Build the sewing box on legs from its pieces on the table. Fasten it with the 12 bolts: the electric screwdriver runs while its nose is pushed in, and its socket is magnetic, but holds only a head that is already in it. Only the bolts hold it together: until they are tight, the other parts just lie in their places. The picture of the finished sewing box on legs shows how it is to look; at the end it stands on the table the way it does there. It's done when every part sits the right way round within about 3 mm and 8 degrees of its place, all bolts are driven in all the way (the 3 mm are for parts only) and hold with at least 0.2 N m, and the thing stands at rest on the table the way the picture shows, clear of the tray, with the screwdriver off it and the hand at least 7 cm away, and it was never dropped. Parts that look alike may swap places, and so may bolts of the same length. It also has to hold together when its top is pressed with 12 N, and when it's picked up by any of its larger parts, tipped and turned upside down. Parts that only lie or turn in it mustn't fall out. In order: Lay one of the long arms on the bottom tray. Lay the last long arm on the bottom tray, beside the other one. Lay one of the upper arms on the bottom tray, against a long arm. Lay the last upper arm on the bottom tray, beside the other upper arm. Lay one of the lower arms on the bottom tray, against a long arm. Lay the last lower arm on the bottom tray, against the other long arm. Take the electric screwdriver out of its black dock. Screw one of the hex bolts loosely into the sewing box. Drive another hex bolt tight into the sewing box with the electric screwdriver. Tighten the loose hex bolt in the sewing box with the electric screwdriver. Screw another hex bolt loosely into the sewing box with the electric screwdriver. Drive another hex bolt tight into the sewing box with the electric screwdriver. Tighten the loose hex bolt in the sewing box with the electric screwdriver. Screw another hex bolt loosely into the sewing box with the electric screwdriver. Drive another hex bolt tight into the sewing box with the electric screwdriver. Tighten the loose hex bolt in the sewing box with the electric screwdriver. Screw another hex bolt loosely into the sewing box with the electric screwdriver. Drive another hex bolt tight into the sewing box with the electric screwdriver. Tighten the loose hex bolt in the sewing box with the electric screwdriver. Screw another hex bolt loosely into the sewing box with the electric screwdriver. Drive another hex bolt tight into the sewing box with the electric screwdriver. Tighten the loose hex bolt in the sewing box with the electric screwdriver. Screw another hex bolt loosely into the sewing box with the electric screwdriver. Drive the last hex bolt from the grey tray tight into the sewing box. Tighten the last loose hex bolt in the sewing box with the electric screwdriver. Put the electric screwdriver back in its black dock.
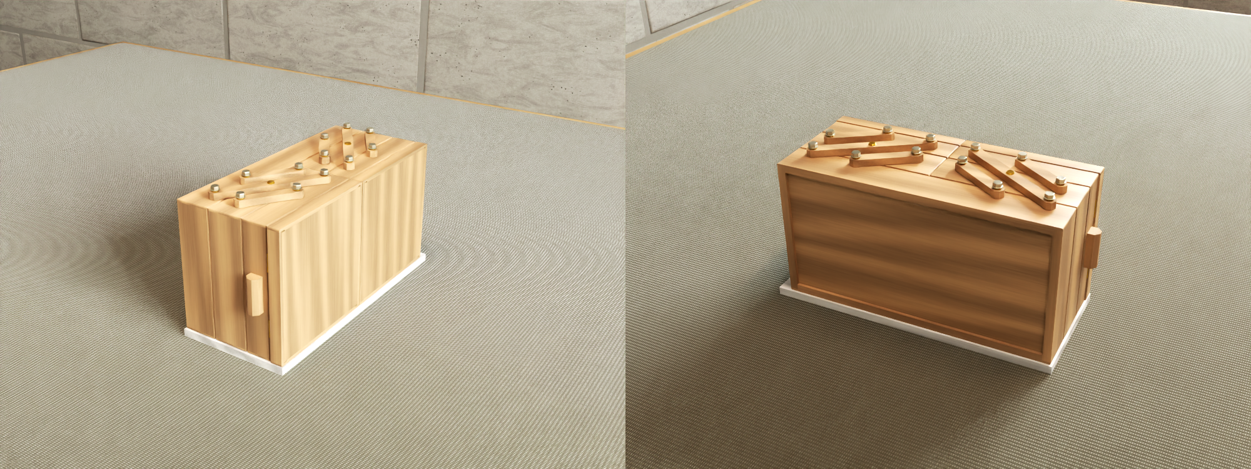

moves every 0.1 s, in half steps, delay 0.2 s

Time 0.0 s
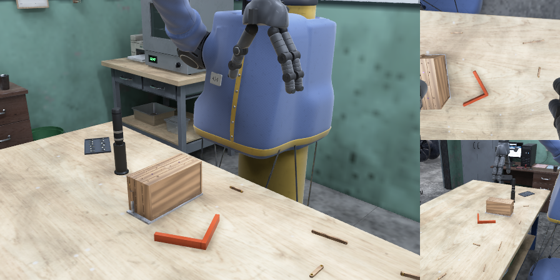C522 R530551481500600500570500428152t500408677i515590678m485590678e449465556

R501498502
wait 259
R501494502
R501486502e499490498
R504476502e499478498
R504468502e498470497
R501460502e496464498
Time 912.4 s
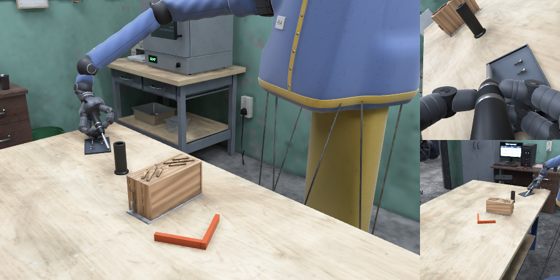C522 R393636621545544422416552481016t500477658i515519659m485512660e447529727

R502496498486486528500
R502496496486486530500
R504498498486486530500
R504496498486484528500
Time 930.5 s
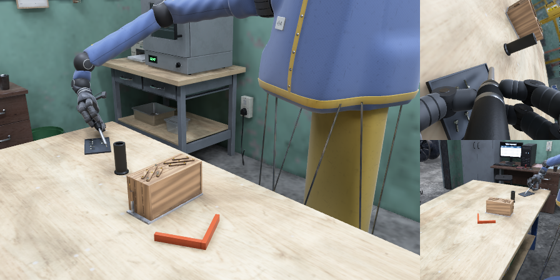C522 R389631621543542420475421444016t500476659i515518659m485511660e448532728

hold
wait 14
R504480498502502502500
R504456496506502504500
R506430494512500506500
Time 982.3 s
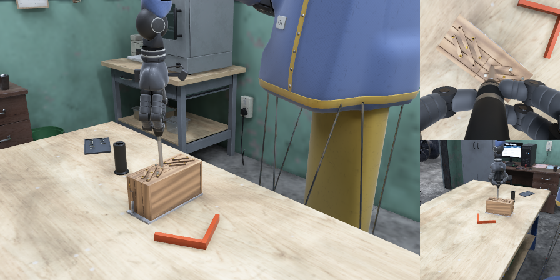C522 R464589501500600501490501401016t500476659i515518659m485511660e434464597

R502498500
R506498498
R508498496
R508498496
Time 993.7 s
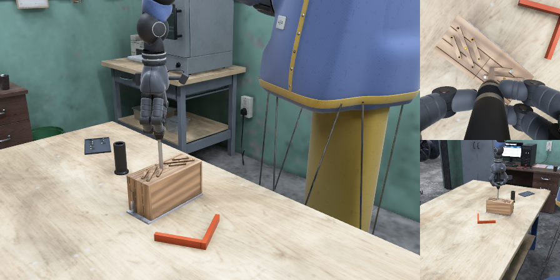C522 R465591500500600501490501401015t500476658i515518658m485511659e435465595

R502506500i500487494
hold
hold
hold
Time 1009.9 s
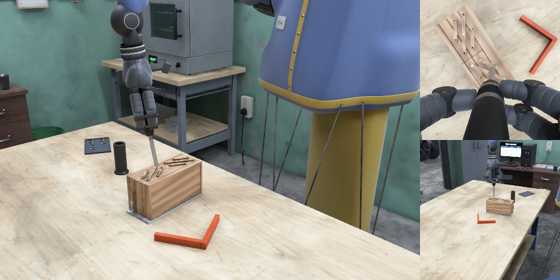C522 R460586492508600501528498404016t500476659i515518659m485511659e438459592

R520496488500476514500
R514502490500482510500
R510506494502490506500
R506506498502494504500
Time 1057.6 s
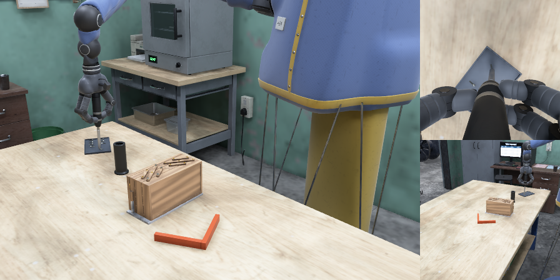C522 R397618601500600503432503427016t500476659i515518659m485511659e428488692

R516498500498536500500
R516498500498534500500e502508508
R518498500500534500500
R516498500500532498500
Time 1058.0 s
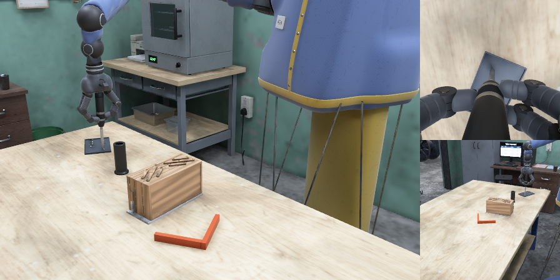C522 R400618601500600502413502451016t500476659i515518659m485511659e429490694

R514498500500528498500
R514498498500522500500
R518498492500514500500
R516498490
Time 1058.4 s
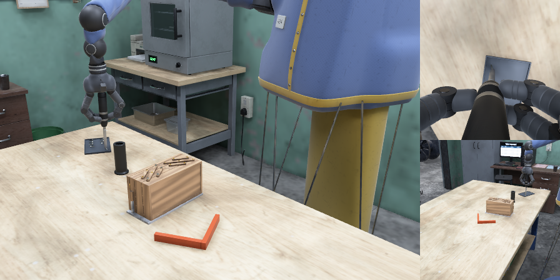C522 R402618601501600502405502468016t500476659i515518659m485511659e429491695

hold
hold
hold
hold
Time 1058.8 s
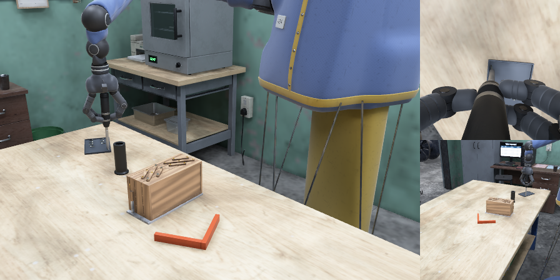C522 R404618600501600502405502470016t500476659i515518659m485511659e429492694

R504498498
hold
Ri500486492
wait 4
Rm500495498
hold
hold
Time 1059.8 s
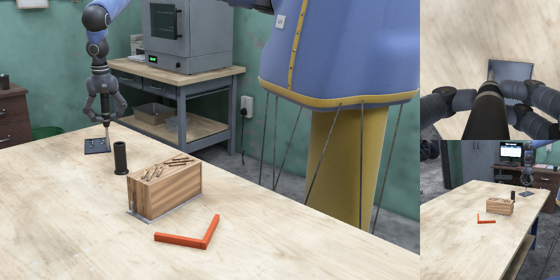C522 R404618600501600502405502470016t500476659i515518659m485511659e429492694

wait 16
Ri500485492
hold
hold
hold
hold
hold
hold
hold
hold
hold
hold
hold
hold
hold
Rm500496499
hold
hold
hold
hold
hold
hold
hold
hold
hold
hold
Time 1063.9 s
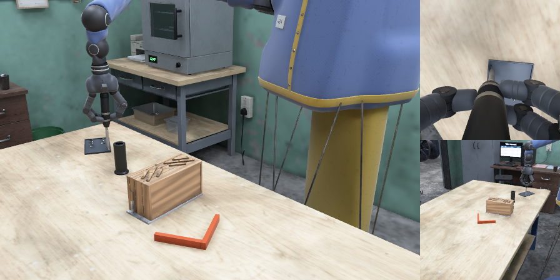C522 R404618600501600502405502470016t500476659i515518659m485511659e429492694

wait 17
R504498498
R508498496
R508494496
R506488498
R502484502498502498500
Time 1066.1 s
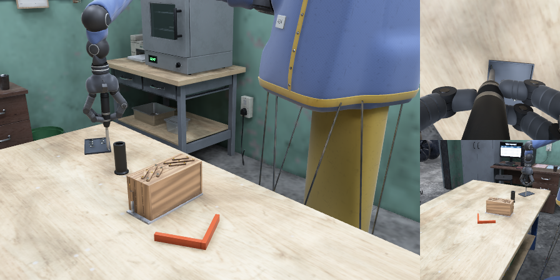C522 R405618599501600502405502470016t500476659i515518659m485511659e429492694

R498484508492504496500
R494490516486508492500e521510550
R490496526480510486500
R488498530474512482500
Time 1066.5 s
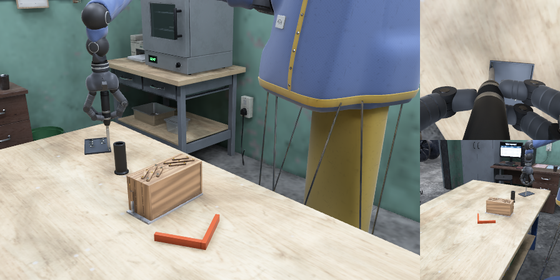C522 R405616600504600498404503472016t500476659i515518659m485511660e431492700

R486502534470514482500
R485506536470514480500
R485508534472514478500e533534560
R484508532472514478500
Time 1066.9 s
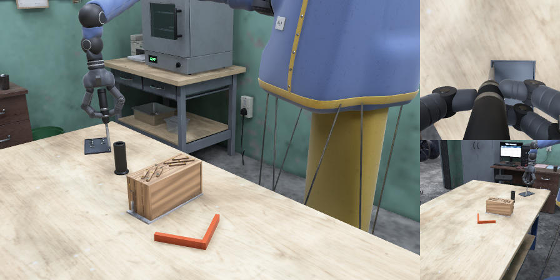C522 R401617608518595476403513480016t500476659i515518659m485511660e439500717

R486512530472514478500
R488516530474514478500
R488516530474512478500
R490518530474512476500
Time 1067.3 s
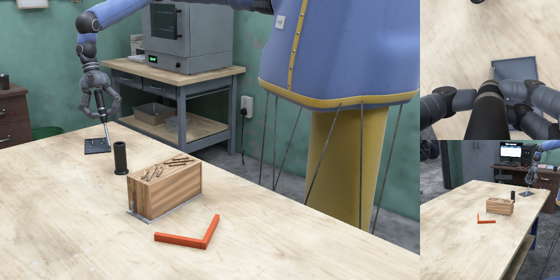C522 R398620613529586458404525486016t500476659i515518659m485511660e445506726

R490520528474512474500
R490522526474512474500
R490524524474510474500e498538496
R492524522476510476500
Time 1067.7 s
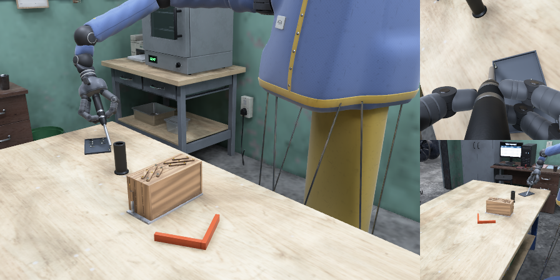C522 R396624619539570440409540488016t500476659i515518659m485511660e447515729

R494522518478508476500
R496518516480506478500
R498518510486506484500
R500510506492504490500
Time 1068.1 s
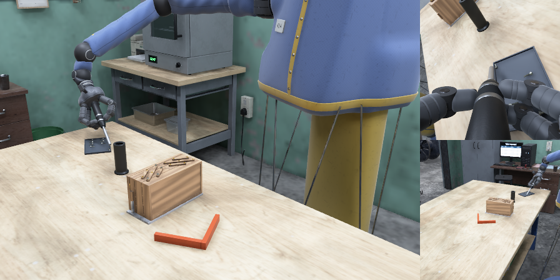C522 R394629623547550427418555485016t500476659i515518659m485511660e446523727

hold
hold
hold
hold
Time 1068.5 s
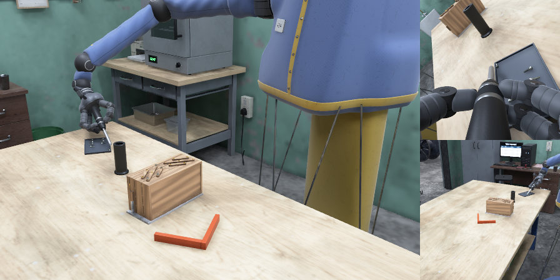C522 R393632624549543424421560483016t500476659i515518659m485511660e446526727

hold
hold
hold
hold
hold
hold
Rm500495497
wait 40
Rt500512495
hold
hold
hold
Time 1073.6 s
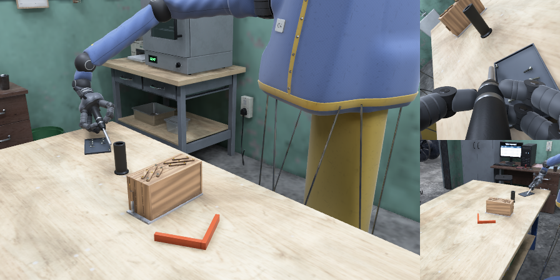C522 R393632624548543424421559484016t500476659i515518659m485511660e446526727

hold
hold
hold
hold
Rm500494497
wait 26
Rm500494496
hold
hold
hold
hold
hold
hold
hold
hold
R502496498
R492500496
R484506492
R486508492
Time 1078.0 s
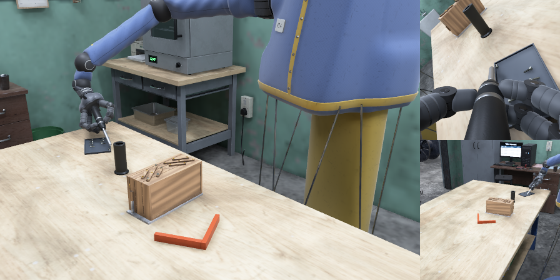C522 R393632624548543424421559484016t500476659i515518659m485511660e446526726

R492508494
R502506496
R508506498
R512504498
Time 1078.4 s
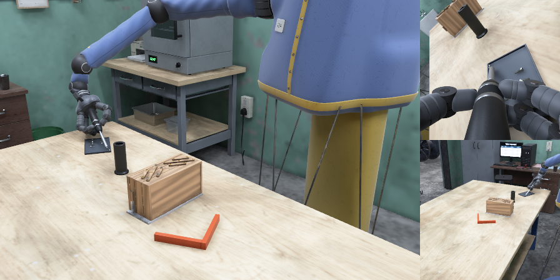C522 R390634623549543424421560483016t500476659i515518659m485511660e444528723

R512500498
R512496496
R512496496
hold
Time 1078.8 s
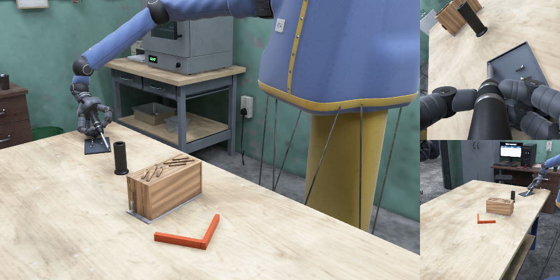C522 R392636623549543424421560483016t500477658i515518659m485511660e445529724

hold
hold
hold
hold
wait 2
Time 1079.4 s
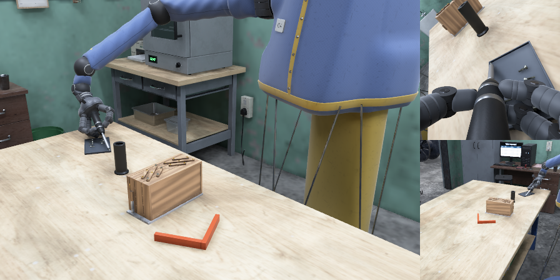C522 R393636622548543424421560484016t500476659i515518659m485511660e445529725

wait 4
R504496498i500486493
hold
R504496496
hold
Rm500493495
R502496498
R502496496
hold
hold
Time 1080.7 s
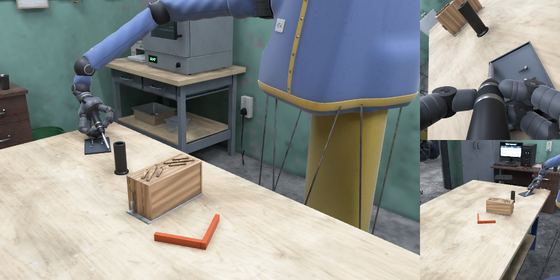C522 R393636622548543424421560484016t500477659i515518659m485511660e445529725

R504496498
R504496496
hold
R502496500
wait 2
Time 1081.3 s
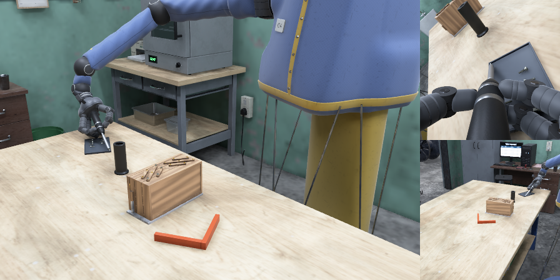C522 R393636622548543424421560484016t500476658i515518659m485511660e445529724

hold
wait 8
R504496498500498502500
R504496498496492512500t500511495
R502496496490488524500
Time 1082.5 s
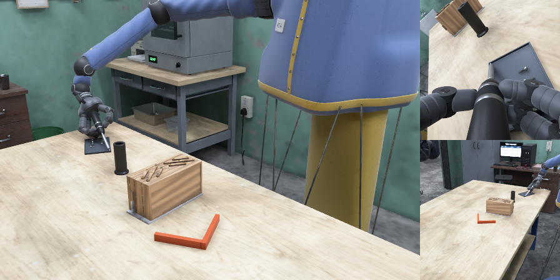C522 R393636622549543424421559483016t500476658i515518659m485511660e445529724

R502496496486486528500
R504496498484484528500
R504496498484484528500
R502496498486484528500i500486494
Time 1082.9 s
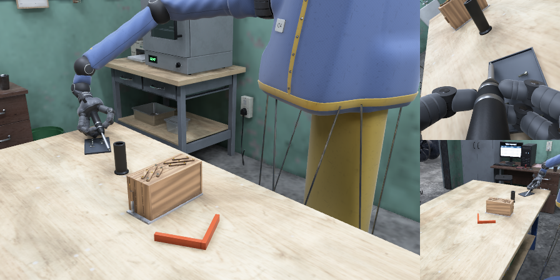C522 R392636621548544424415544471016t500476659i515518658m485511660e444527724

R502496498486486530500
R502496498486486530500
R504496498486486528500
R502496498486484528500
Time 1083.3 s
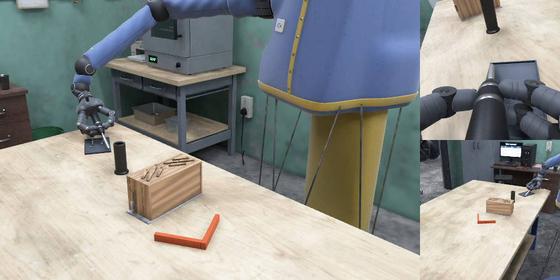C522 R392636621547545424412517456016t500476659i515518658m485511660e445525725

R502498498484484528500
R502496496484486528500t500512495
R504496498486486528500
R504496498486486528500
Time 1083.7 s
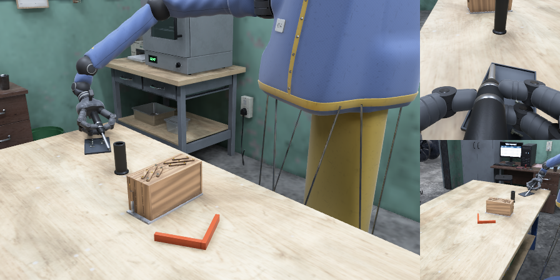C522 R392636621547545424416496446016t500476659i515518658m485511660e445524725

R504496496486486528500i500487494
R504496498486486530500
R502496498486486530500m500493495
R502496498486486528500
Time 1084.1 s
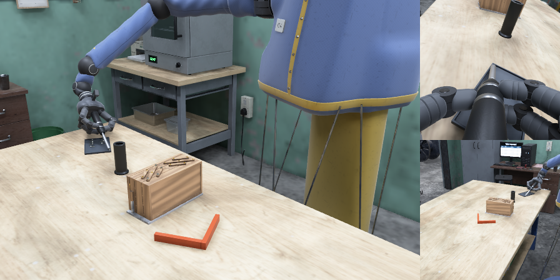C522 R392636621545546423425473439016t500476659i515518658m485511660e445522726

R504496498484484528500
R504496498484484528500
R502496498486486528500t500512494i500487495
R502496498486486528500
